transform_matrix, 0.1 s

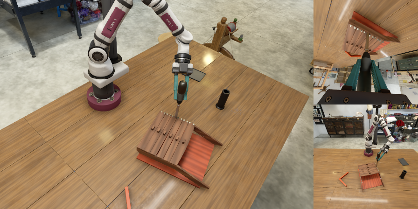R 370 109 202, 47 -56 -68, 76 65 0, 29. Camera 682 -484 829, -41 56 -72, 75 65 8
matrix: -0.438 0.764 0.474 0.370 0.517 0.645 -0.563 0.109 -0.735 -0.002 -0.678 0.202; gripper: 0.029

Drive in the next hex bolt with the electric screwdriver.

matrix: -0.416 0.765 0.492 0.365 0.488 0.644 -0.589 0.115 -0.767 -0.005 -0.641 0.201; gripper: 0.000
